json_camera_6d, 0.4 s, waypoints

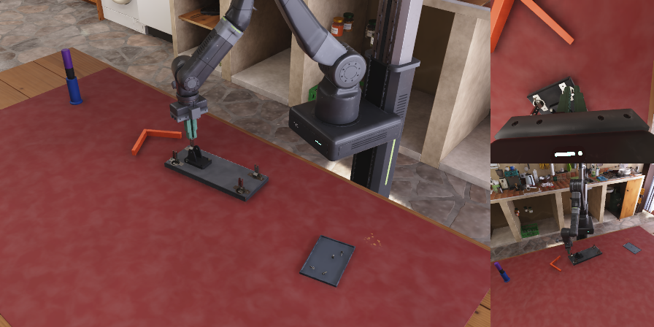R -174 -93 1685, 2 83 56, 81 -34 47, 6. Base. Camera 971, 0 -81 -59
{"arm": {"position": [-0.174, -0.093, 1.685], "rotation": [-0.584, -0.443, 0.680, 0.811, -0.344, 0.472], "gripper": 0.006}, "base": [0.000, 0.000, 0.000]}

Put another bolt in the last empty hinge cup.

{"arm": {"position": [-0.191, -0.073, 1.683], "rotation": [-0.584, -0.443, 0.680, 0.811, -0.344, 0.473], "gripper": 0.000}, "base": [0.000, 0.000, 0.000]}
